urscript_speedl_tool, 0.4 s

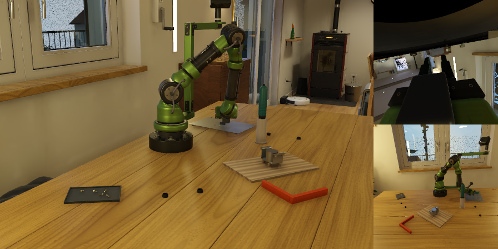R 177 441 1825, 0 37 93, -100 0 1, 28. Camera 1244, 0 26 97, 100 -1 0

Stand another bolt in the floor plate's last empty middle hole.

speedl(in_tool([-0.070, -0.048, -0.164, 0.13, 0.21, 0.06]), a=5)
rq_move(179)
